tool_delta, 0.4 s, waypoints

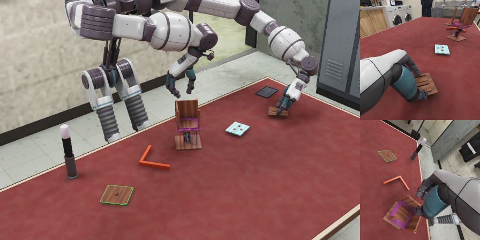R -5 907 1752, 9 99 12, -98 11 -17, 27, tips 21 34 153, 34 82 154, 9 82 155. L 464 1146 2016, -49 86 9, 18 0 98, 33, tips 22 -21 153, 21 -94 155, 8 -56 79. Base. Camera 1180, -1 51 86, 100 2 0

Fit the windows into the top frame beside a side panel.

R526473498522489489501t500500500i500500500m500500500 L536483457503503494485t500489499i501511499m500500500 B500500500
